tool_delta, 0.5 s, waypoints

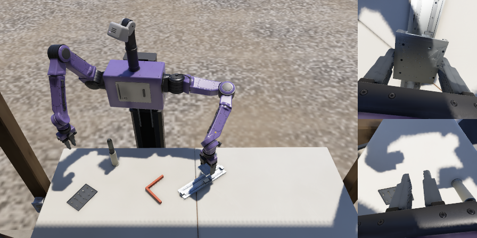R -636 1282 1115, 0 100 0, 59 0 81, 23. L 142 1380 1021, 0 100 0, 58 0 -81, 76. Base. Camera 1486, -1 70 72, 100 2 0

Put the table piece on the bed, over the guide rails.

R500500500 L501501561500500500490 B500500500
